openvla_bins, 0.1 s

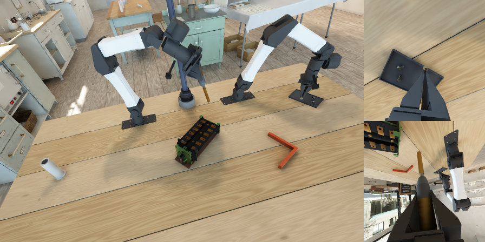R 79 -191 756, 85 42 32, 10 -72 69, 30. L 654 -135 952, 7 73 68, -88 -27 38, 3. Camera 682, -11 -70 -70

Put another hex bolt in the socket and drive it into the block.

128 128 128 128 128 128 85 119 138 118 123 134 139 0
